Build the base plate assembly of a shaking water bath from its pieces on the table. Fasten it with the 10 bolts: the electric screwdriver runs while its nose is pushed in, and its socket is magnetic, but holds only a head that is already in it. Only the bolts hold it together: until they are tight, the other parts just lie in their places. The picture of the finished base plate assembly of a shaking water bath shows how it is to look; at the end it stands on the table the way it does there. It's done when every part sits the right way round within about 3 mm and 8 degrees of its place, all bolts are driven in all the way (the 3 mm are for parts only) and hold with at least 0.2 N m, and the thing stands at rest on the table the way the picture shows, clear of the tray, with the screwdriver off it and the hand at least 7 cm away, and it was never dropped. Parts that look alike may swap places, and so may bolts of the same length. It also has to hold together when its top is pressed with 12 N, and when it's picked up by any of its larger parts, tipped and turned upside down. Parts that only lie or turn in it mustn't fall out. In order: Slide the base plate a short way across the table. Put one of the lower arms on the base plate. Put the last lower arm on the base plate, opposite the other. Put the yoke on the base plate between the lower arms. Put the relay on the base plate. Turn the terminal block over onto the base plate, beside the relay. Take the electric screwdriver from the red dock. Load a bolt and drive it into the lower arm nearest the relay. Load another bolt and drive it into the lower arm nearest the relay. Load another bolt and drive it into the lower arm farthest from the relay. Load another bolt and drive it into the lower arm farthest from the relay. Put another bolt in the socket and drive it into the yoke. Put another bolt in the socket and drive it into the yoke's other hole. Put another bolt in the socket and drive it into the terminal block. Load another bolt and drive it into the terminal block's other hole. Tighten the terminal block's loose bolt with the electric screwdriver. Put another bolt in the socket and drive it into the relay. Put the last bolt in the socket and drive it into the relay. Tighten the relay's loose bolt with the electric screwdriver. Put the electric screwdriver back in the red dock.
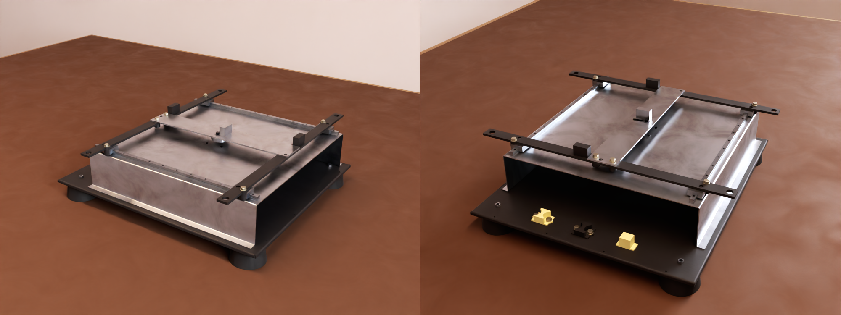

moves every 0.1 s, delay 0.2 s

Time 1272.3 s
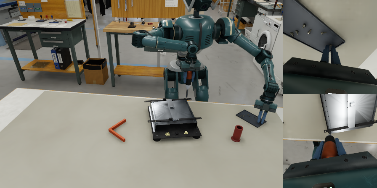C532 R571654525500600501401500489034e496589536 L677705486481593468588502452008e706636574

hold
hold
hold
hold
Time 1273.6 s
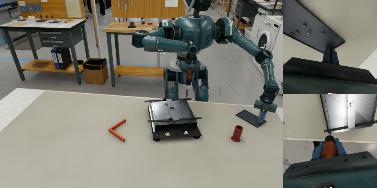C532 R571654525500600501401500489034e496590536 L677705486481593468588502452002e706636574

R500499500
R500500500
R500501501
R500501501
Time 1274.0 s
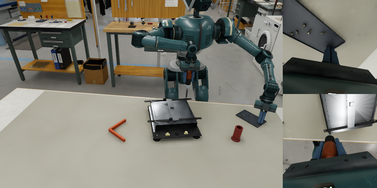C532 R571654525500600501401500489034e496589536 L677705486481593468588502452002e706636574

hold
hold
hold
hold
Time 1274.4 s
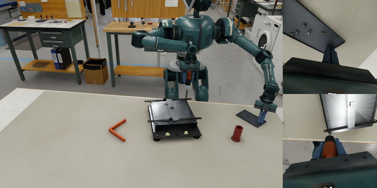C532 R571654525500600501401500489034e496590536 L677705486481593468588502452002e706636574

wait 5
Re502496500 L500499500
R501500499 L500497500
L500495501
R501501500 L498494503
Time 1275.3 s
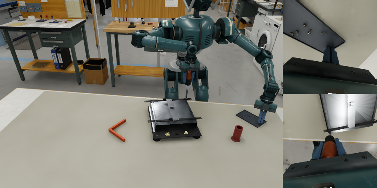C532 R571654525500600501401500489034e496589536 L677705486481593468588502452002e707635574

L497496505
L498501504
R500500500 L499504502
L499504500
